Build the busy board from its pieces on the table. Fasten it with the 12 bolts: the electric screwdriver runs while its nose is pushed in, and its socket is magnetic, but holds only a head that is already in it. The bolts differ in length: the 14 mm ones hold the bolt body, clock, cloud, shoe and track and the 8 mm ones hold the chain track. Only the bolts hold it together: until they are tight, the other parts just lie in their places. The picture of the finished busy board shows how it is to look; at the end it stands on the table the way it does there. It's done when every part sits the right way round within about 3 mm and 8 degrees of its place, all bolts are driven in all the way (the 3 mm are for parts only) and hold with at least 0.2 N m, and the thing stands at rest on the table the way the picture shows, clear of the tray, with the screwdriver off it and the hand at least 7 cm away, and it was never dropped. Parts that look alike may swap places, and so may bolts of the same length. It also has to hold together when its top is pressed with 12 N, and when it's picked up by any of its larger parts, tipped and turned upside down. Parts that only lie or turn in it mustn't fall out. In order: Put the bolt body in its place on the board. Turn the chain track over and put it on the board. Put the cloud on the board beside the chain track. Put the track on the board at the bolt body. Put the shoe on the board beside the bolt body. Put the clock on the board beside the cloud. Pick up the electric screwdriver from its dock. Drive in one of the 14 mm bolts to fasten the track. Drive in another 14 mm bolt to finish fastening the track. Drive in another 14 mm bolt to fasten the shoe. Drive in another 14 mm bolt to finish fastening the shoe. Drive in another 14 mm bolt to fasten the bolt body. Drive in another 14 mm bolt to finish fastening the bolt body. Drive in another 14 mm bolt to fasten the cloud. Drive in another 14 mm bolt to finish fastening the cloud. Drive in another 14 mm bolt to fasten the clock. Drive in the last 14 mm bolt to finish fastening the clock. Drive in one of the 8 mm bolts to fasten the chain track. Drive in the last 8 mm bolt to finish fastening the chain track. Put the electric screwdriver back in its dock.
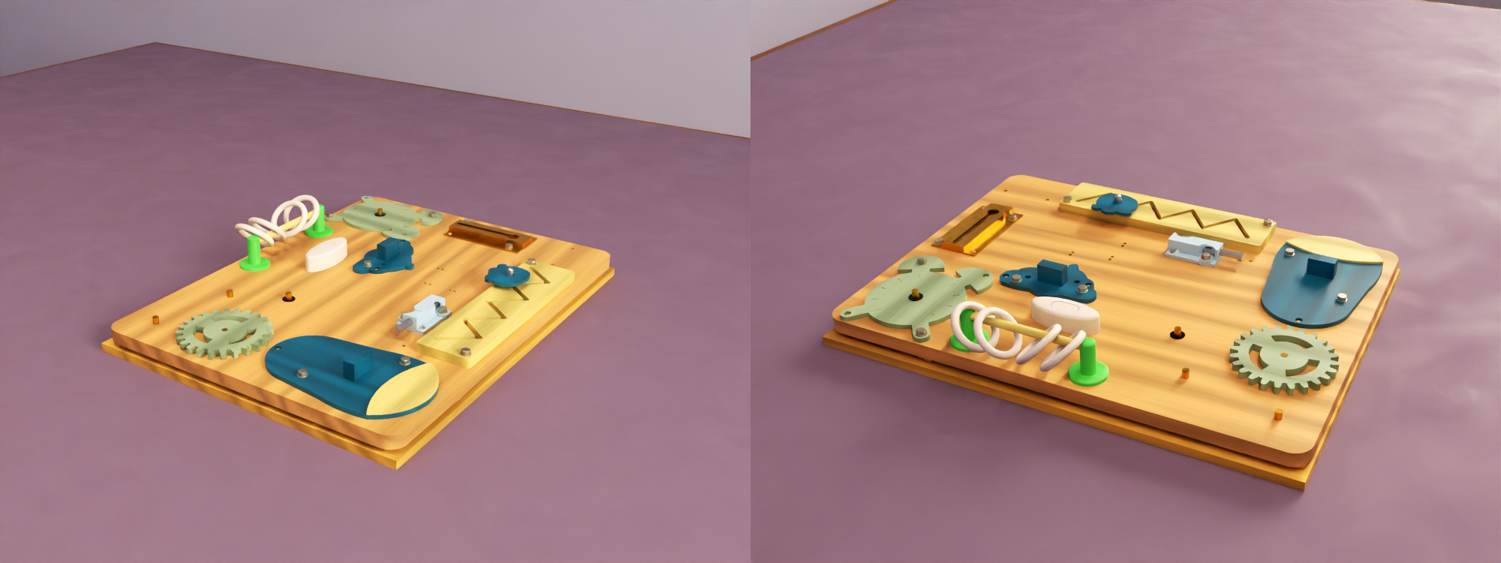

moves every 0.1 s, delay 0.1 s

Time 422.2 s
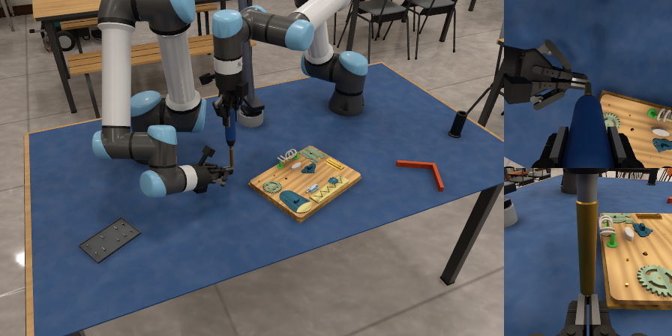C540 R481714506568535564568500427002 L483668508500600500559500581032

L500500501500536500500
L500500502500536500500
R500499500 L501500500501532500500
L501500500501509500500
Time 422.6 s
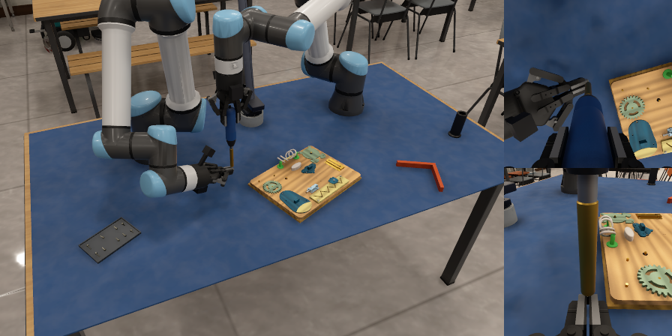C540 R481714506568535564568500427002 L483668508500600499593500537032

L500500500501485500500
L500501499501474500500
L500501499501472500500
L500500501500473500500
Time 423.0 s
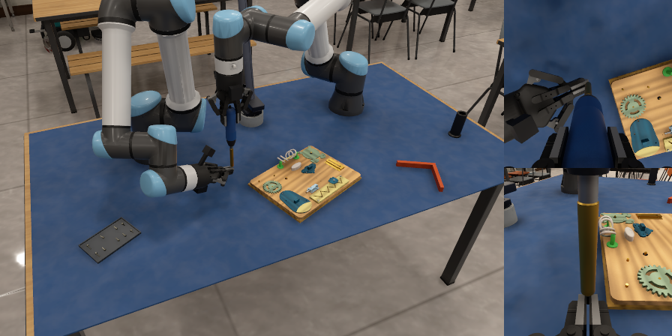C540 R481714506568535564568500427002 L483668508500600500589500546032

L500500501500475500500
L499500501500484500500
L499500500
hold
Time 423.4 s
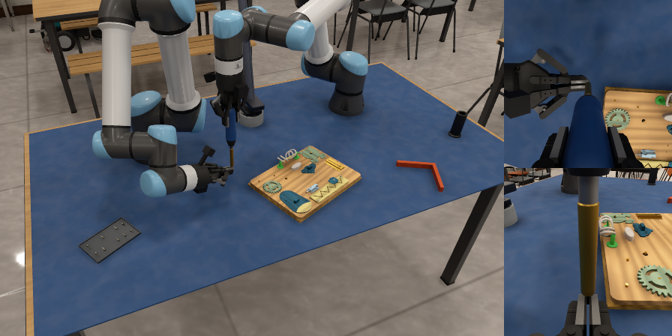C540 R481714506568535564568500427002 L483668508500600500568500573032

hold
hold
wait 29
L500498500
L501494500
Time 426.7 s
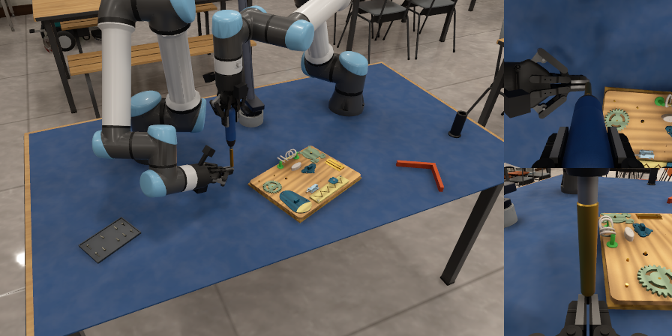C540 R481714506568535564568500427002 L483668508501600500568500573032

L501492501
L501493501
L501496500
hold
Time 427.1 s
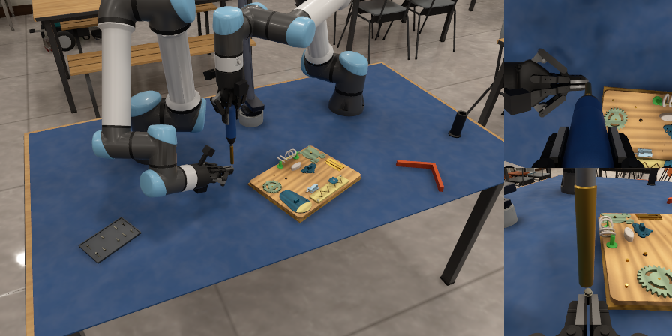C540 R481714506568535564568500427002 L484666509500600500568500573032

hold
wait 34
L500500500
L499502499
L499503499
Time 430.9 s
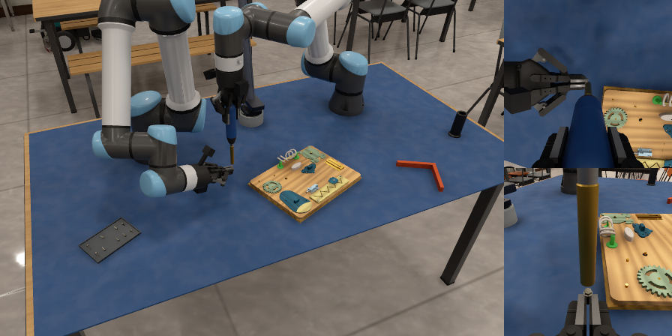C540 R481714506568535564568500427002 L484666509500600500568500573032

L500503500
L500503500
L500503500
hold
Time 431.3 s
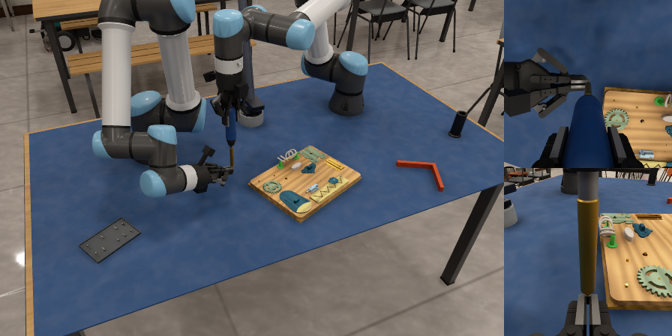C540 R481714506568535564568500427002 L483668508500600500568500573032

hold
L501500499501498500500
L501500499501496500500
L501500501500494500500
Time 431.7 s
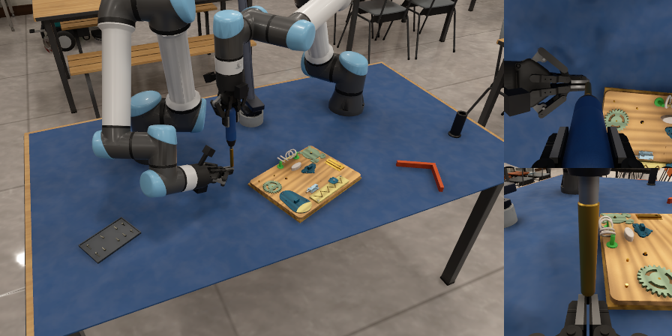C540 R481714506568535564568500427002 L484668508500600501567500575032

L500500501500492500500
L498499500500490499500
L499499498501490500500
L500500499500489500500
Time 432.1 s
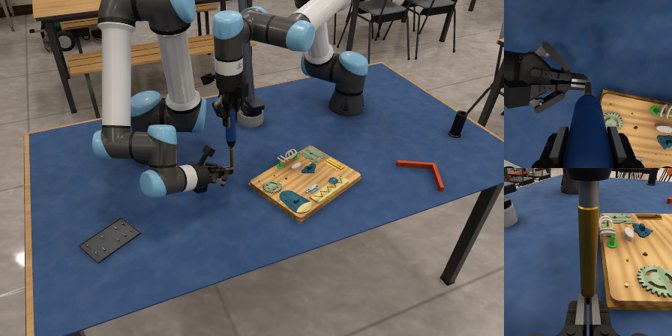C540 R481714506568535564568500427002 L483668508500600501556499583032

L501500499500488500500
L501500500500484500500
L501499500500478500500
L500499501499473500500
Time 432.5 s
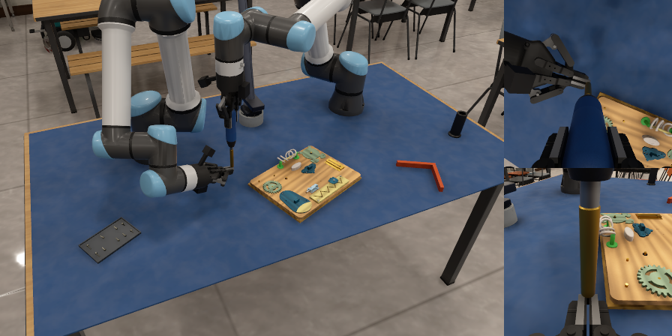C540 R481714506568535564568500427002 L484668508500600501536499593032

L500500501499470500500
L500500500500470500500
L500500500500471500500
L500500499500473500500
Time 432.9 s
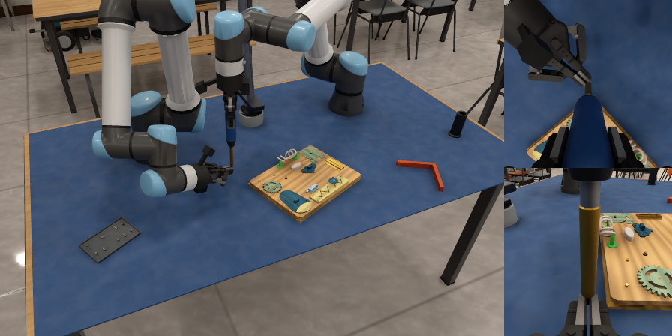C540 R481714506568535564568500427002 L484668508500600501493499600032

L500499499500476500500
L499499499500494500500
L499499501499515500500
L499499501499525500500
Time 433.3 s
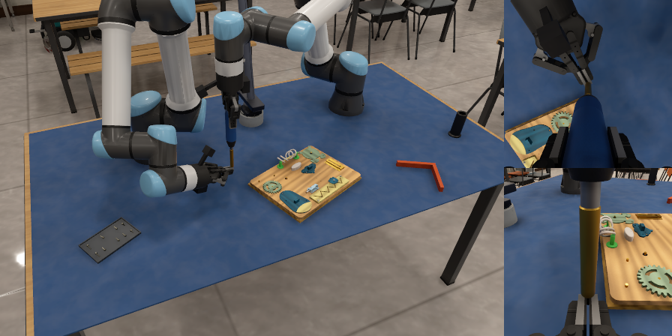C540 R481714506568535564568500427002 L484668508500600501474499596032

L501499499500527501500
L501500499500528501500
L499500500500527500500
L499499501499518500500
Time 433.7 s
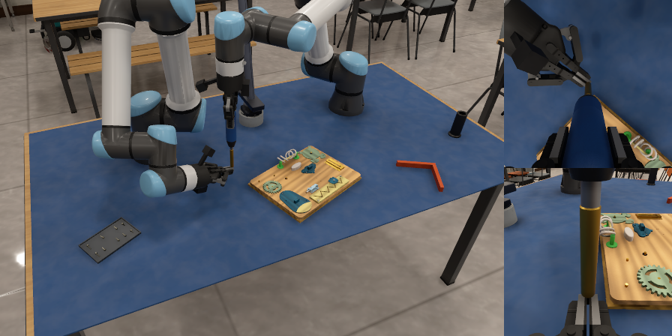C540 R481714506568535564568500427002 L484668508500600501515499599032

hold
L500499500500501500500
hold
hold
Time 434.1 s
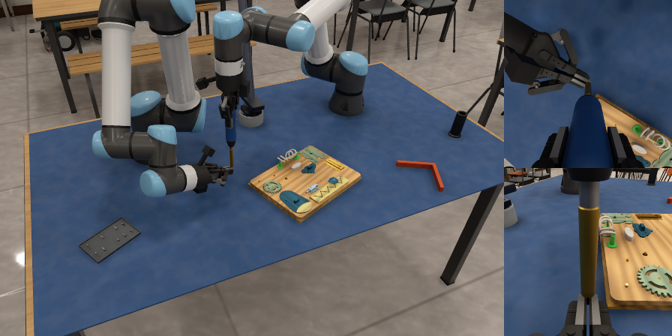C540 R481714506568535564568500427002 L483668508500600501526499597032

hold
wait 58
R500501500500500500510
hold
R500500500
